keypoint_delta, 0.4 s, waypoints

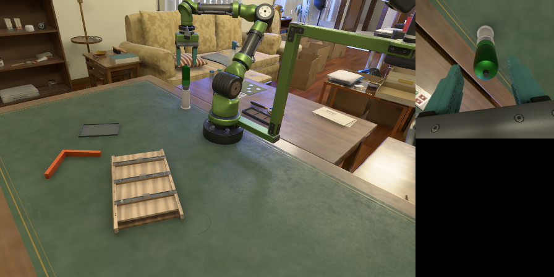R -78 342 1183, 0 100 0, -96 0 -27, 60. Camera 1331, 3 53 85, 100 -5 0

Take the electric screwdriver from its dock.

R497575507501500500501500500
